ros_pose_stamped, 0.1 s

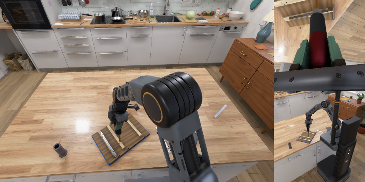R 420 241 231, -15 22 -96, -82 -57 0, 35. Base. Camera 23 161 829, 73 -5 -68, -7 -100 0
pose: {position: {x: 0.4199, y: 0.2406, z: 0.2311}, orientation: {x: -0.877, y: 0.462, z: 0.120, w: 0.062}}
gripper: {position: 0.0346}
base: {forward: 0.0000, left: 0.0000, turn_left: 0.000}

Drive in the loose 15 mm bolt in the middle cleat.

pose: {position: {x: 0.4188, y: 0.2409, z: 0.2309}, orientation: {x: -0.877, y: 0.462, z: 0.120, w: 0.062}}
gripper: {position: 0.0000}
